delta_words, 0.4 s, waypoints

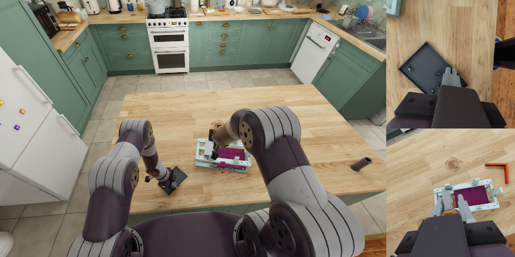R 122 642 498, 7 78 62, 99 1 -13, 35. L -104 896 347, 34 94 -3, -9 0 -100, 2. Base. Camera 915, 0 76 65, 100 0 0

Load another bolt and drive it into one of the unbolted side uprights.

R left 1 down 2 near 1 tipaway 0 close 10 L down 1 tipaway 0 close 2 B500500500
